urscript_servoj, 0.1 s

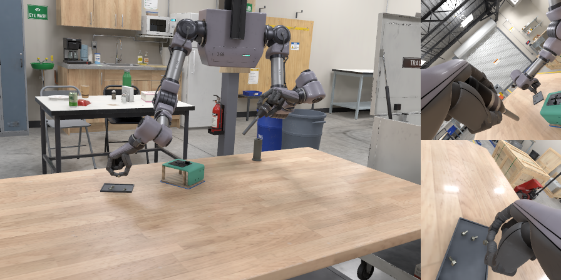R joints 17 17 62 -19 -87 114, 444 -531 39, 9 -3 -100, -43 -90 -1, 0, tips 15 41 108, 21 52 110, 5 44 67, -12 41 60, -27 39 54. L joints 16 -3 110 76 -92 -60, 480 14 307, 15 -67 -73, 2 74 -68, 25, tips 15 -28 124, 22 -68 125, 5 -68 125, -12 -43 56, -28 -40 51. Torso joints 527. Base. Camera 1993 -580 560, -94 24 -23, 23 97 6
servoj([0.2905, 0.2953, 1.0752, -0.3344, -1.5250, 1.9851]) # right
rq_move(255) # right
set_thumb([0.015, 0.041, 0.108]) # right
set_index([0.021, 0.052, 0.110]) # right
set_middle([0.005, 0.044, 0.067]) # right
set_ring([-0.012, 0.041, 0.060]) # right
set_little([-0.027, 0.039, 0.054]) # right
servoj([0.2874, -0.0503, 1.9283, 1.3177, -1.6100, -1.0507]) # left
rq_move(187) # left
set_thumb([0.015, -0.028, 0.124]) # left
set_index([0.022, -0.068, 0.125]) # left
set_middle([0.005, -0.068, 0.125]) # left
set_ring([-0.012, -0.043, 0.056]) # left
set_little([-0.028, -0.040, 0.051]) # left
set_torso([0.527])
set_base([0.000, 0.000, 0.0000])

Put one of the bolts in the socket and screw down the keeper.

servoj([0.2902, 0.2927, 1.0797, -0.3379, -1.5244, 1.9780]) # right
set_thumb([0.016, 0.043, 0.106]) # right
set_index([0.021, 0.048, 0.107]) # right
set_middle([0.005, 0.044, 0.068]) # right
set_ring([-0.011, 0.041, 0.060]) # right
servoj([0.2887, -0.0494, 1.9292, 1.3183, -1.6104, -1.0489]) # left
rq_move(227) # left
set_thumb([0.019, -0.059, 0.111]) # left
set_index([0.021, -0.052, 0.120]) # left
set_middle([0.005, -0.056, 0.121]) # left
set_ring([-0.012, -0.042, 0.056]) # left
set_little([-0.027, -0.039, 0.051]) # left
